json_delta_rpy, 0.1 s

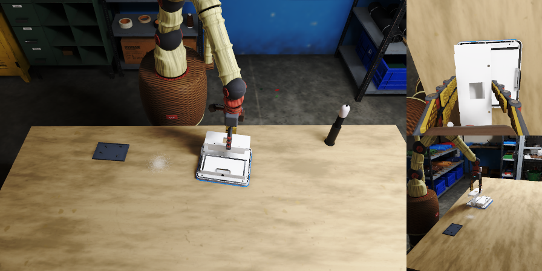R 494 281 879, 0 0 -100, 99 -17 0, 71. Base. Camera 1373 171 1893, -66 0 -75, 0 100 0

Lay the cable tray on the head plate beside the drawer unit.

{"arm": {"position": {"x": 0.1, "y": -0.1, "z": -6.0}, "grip": 0.47}}
